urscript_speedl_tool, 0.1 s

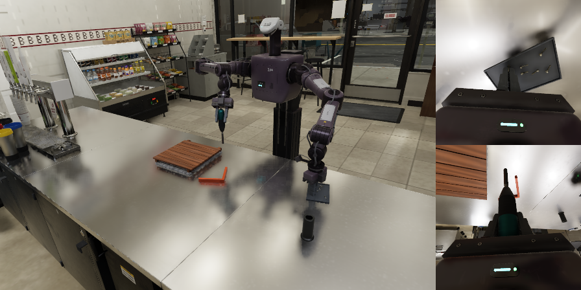R -14 493 1393, -16 82 -54, 96 0 -30, 36. L 388 736 1032, 0 100 0, 79 0 61, 2. Base. Camera 751, -2 42 91, 100 6 0

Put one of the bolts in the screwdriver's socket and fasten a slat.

speedl(in_tool([0.000, 0.000, 0.000, 0.00, 0.00, 0.00]), a=5) # right
rq_move(194) # right
speedl(in_tool([0.004, 0.000, -0.009, 0.00, 0.00, 0.00]), a=5) # left
rq_move(255) # left
set_base([0.000, 0.000, 0.00])
